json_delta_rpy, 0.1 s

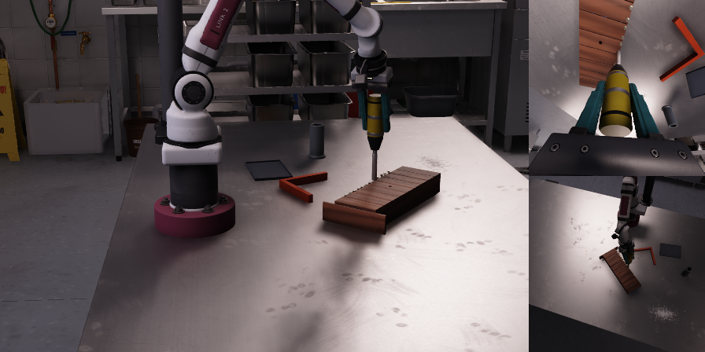R 403 114 177, 16 26 -95, -86 51 -1, 37. Camera 49 -1636 621, 6 95 -30, 100 -6 -1

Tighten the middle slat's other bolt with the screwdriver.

{"arm": {"grip": 0.34}}
